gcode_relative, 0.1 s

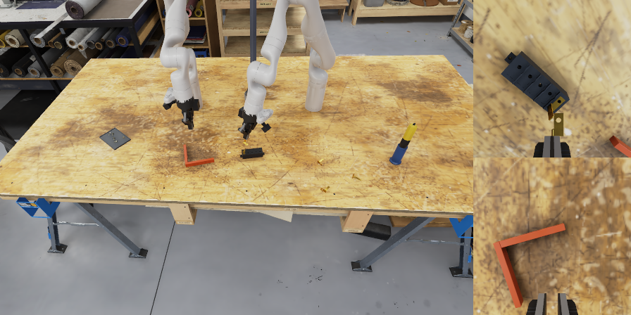R 418 -256 171, 0 0 -100, -100 0 0, 10. L 435 -9 128, -3 -20 -98, 82 -57 9, 0. Camera 1360 70 965, -68 -10 -73, -8 99 -5

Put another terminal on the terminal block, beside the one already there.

T2 G91 G1 X-0.6 Y2.6 Z-2.6 A1.2 B-0.8 C-7.1 S0.0
